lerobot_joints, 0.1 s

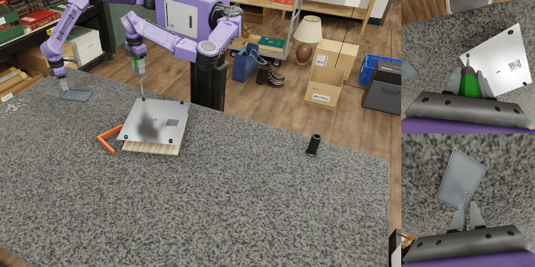R joints 107 40 31 67 -34 -65 50, 582 -399 77, -1 2 -100, 42 91 1, 14. L joints 80 19 104 103 -49 -130 119, 421 -8 241, -2 0 -100, 18 98 0, 33. Torso joints 764. Base. Camera 1252 941 919, -62 -45 -65, -60 80 1
{"right_j1.pos": 106.9, "right_j2.pos": 39.7, "right_j3.pos": 31.3, "right_j4.pos": 66.7, "right_j5.pos": -33.7, "right_j6.pos": -65.0, "right_j7.pos": 49.7, "right_grip.pos": 15, "left_j1.pos": 80.1, "left_j2.pos": 18.6, "left_j3.pos": 104.5, "left_j4.pos": 102.8, "left_j5.pos": -49.3, "left_j6.pos": -129.6, "left_j7.pos": 119.3, "left_grip.pos": 35, "t1.pos": 763.7, "forward.pos": 0.0, "left.pos": 0.0, "turn_left.pos": 0.0}

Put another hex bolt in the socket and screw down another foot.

{"right_j1.pos": 104.9, "right_j2.pos": 38.8, "right_j3.pos": 30.9, "right_j4.pos": 66.2, "right_j5.pos": -35.9, "right_j6.pos": -61.5, "right_j7.pos": 49.2, "right_grip.pos": 15, "left_j1.pos": 80.7, "left_j2.pos": 18.6, "left_j3.pos": 104.5, "left_j4.pos": 102.9, "left_j5.pos": -48.7, "left_j6.pos": -129.8, "left_j7.pos": 119.6, "left_grip.pos": 25, "t1.pos": 761.7, "forward.pos": -0.1, "left.pos": 0.0, "turn_left.pos": 0.0}
